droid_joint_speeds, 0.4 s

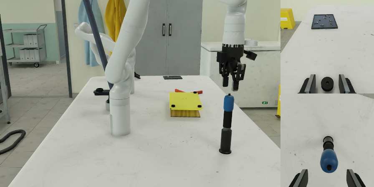R joints -30 24 -8 82 3 74 38, 488 -522 1036, 0 0 -100, 28 -96 0, 59. L joints -142 74 -40 97 -19 50 133, 115 751 784, 88 0 -47, 0 -100 0, 36. Camera 166 -1569 1303, -1 96 -28, 100 1 -1

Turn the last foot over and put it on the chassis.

[0.00, 0.00, 0.00, 0.00, 0.00, 0.00, 0.00, 0.31, 0.00, 0.02, 0.00, -0.01, 0.00, 0.00, 0.01, 0.79]
